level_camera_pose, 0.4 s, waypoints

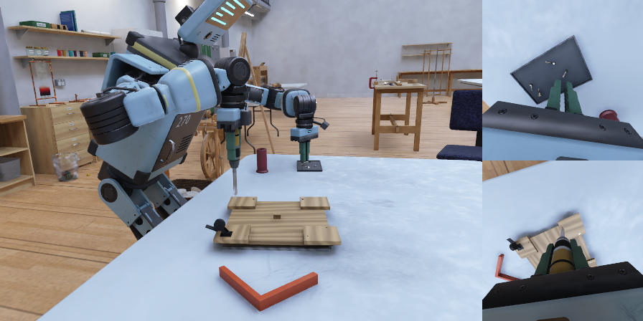R -27 210 916, -2 100 1, 31 0 95, 30. L 235 344 1380, 0 100 0, -77 1 -64, 9. Base. Camera 385, -1 24 97, 100 4 0
R493553479498600501531500595030 L559586595500600500423501436009 B500500500

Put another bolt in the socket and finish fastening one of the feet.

R493555479498600502531498595000 L559586595501600500424501435010 B500499500
